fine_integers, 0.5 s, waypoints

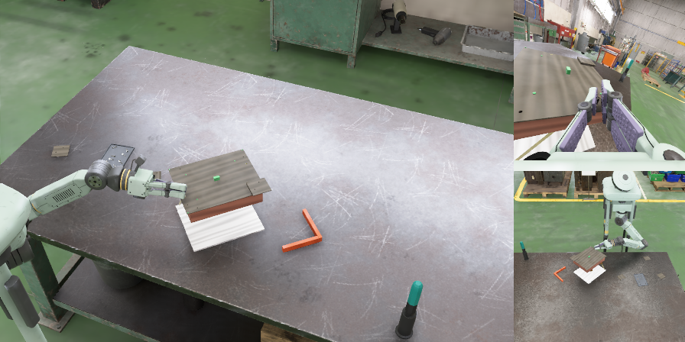R 637 -279 212, 27 -95 -14, -89 -30 35, 6. Base. Camera -396 -983 1448, 66 29 -69, 39 -92 -1
63669,-27882,21159,16417,-8274,10851,613,0,0,0

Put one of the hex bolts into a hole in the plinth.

63667,-27880,20820,16419,-8271,10853,501,6,-9,0
